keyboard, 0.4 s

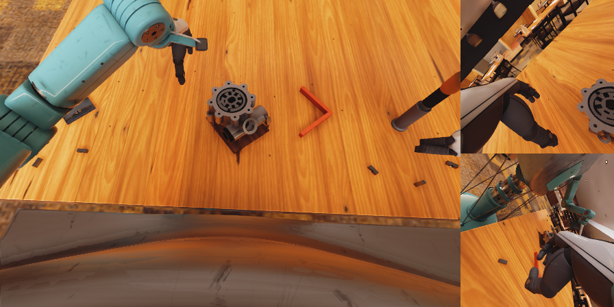R 447 457 211, -16 93 33, -99 -13 -10, 10, tips 18 29 106, 18 65 108, 6 44 74. L -112 398 412, -1 100 0, -4 0 -100, 80, tips 15 1 125, 24 -94 126, 6 -94 125. Base. Head 3 66. Camera 593, 0 92 40, 100 0 0

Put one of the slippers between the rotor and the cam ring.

R> d45 f57 s29 i5 q12 l5
